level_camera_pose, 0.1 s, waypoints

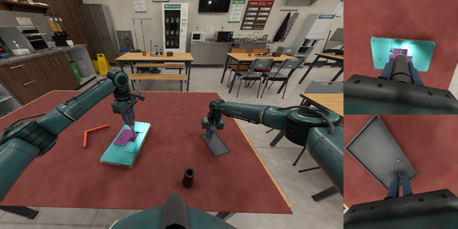R 222 516 464, 1 100 1, -100 1 9, 10. L -207 369 433, 0 100 0, -33 0 -94, 36. Base. Camera 531, 0 61 79, 100 0 0
R556629366501600501400501509010 L448592358500600500467500406036 B500500500

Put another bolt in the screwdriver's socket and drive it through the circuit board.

R556629366501600501400501509000 L448594358501600500467500406000
